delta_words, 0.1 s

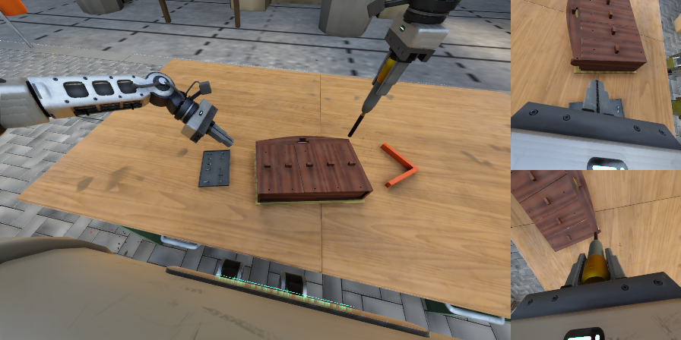R 302 216 403, -1 100 0, 15 0 99, 34. L -80 364 361, 72 68 -15, -20 0 -98, 2. Base. Head 11 55. Camera 1227, 0 82 58, 100 0 0

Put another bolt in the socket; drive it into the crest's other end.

R left 33 up 21 near 9 tipaway 1 tipleft 5 close 10 L right 0 close 2
